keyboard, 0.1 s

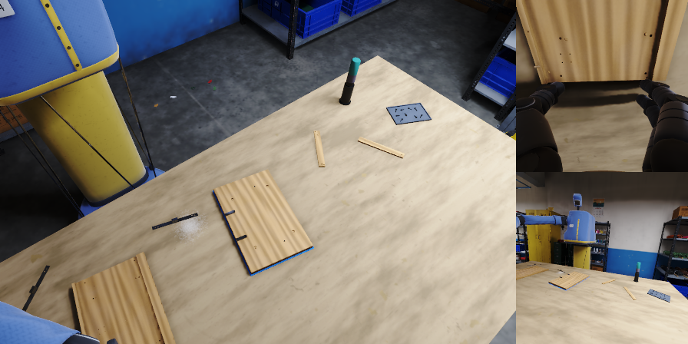R -264 932 68, 1 100 0, 92 -1 38, 130, tips 0 -77 176, 15 75 178, -15 76 178. Base. Camera 954, 0 80 60, 100 -1 0

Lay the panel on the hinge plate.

> a6 w11
